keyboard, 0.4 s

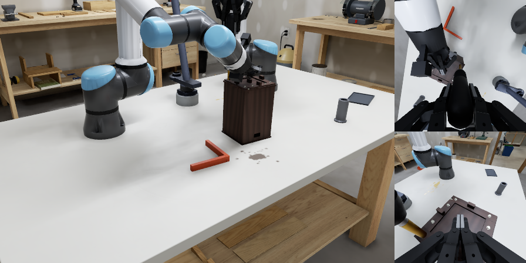R 169 314 1143, 41 53 75, 88 0 -48, 0. L 108 165 1174, 0 100 -1, -84 0 54, 33. Camera 544, 0 42 91, 100 0 0

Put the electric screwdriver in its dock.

L> r14 x10
